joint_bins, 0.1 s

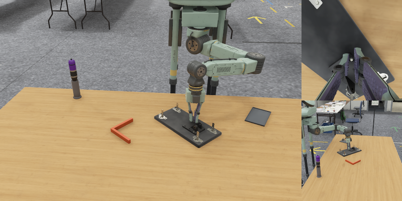R joints -54 87 84 115 -85 -95 -67, 690 -25 41, 8 0 -100, -11 99 0, 10. Torso joints 602. Base. Camera 1839 -107 788, -86 -9 -50, -10 99 -1

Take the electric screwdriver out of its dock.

128 130 124 127 125 125 128 21 128 128 128 128
